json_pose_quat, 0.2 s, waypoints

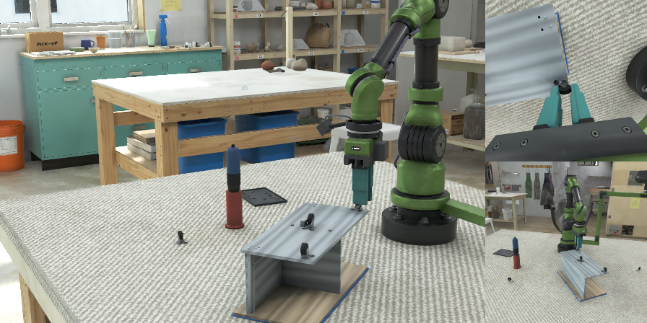R 249 102 153, -1 0 -100, -82 -57 1, 19. Camera 1087 1149 540, -46 -85 -23, -88 48 -2
{"arm": {"position": [0.249, 0.102, 0.153], "rotation": [0.003, 0.885, -0.466, -0.002], "gripper": 0.019}}

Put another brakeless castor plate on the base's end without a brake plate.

{"arm": {"position": [0.248, 0.103, 0.152], "rotation": [0.003, 0.885, -0.466, -0.003], "gripper": 0.014}}
